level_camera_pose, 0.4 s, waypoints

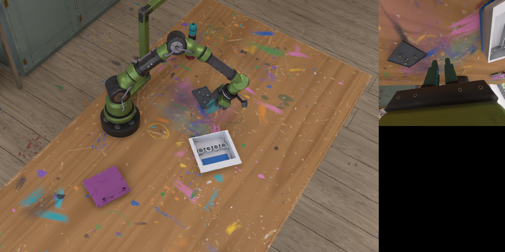R 186 1585 1244, -49 87 3, -7 0 -100, 18. Camera 1657, 5 81 59, 100 -6 0
R547896561451587503493500400018

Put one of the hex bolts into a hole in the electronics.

R543901579434573517475500403018
